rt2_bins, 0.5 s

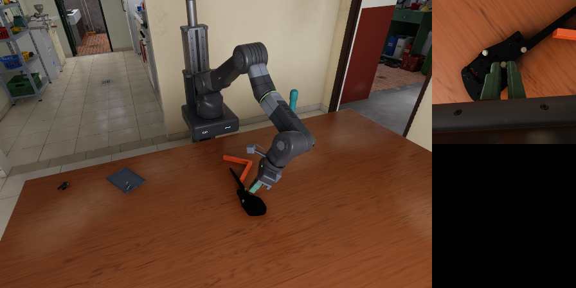R 701 -53 73, -29 -34 -89, -84 54 6, 8. Base. Camera 1305 -374 703, -80 25 -55, 33 94 -4

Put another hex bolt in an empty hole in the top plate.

0 144 145 114 98 125 135 255 128 128 128
